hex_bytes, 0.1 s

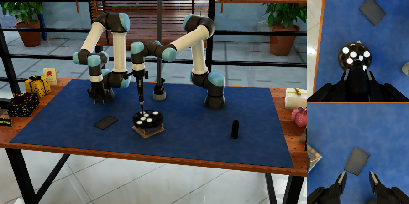R -381 916 1669, 0 100 -1, -98 0 19, 52. L -113 830 1623, 1 100 2, -7 -2 100, 34. Camera 1867, -2 49 87, 100 4 0

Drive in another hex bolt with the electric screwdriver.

800800800800800800634800800800800800800B66
